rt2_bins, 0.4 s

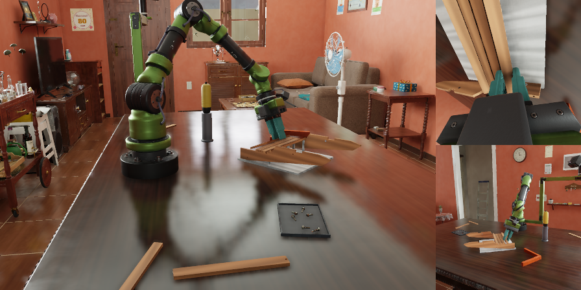R 428 115 56, 25 -31 -92, -59 70 -40, 17. Camera 73 -1130 382, 11 96 -27, 99 -12 -2

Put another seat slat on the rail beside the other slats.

0 128 128 128 128 128 128 169
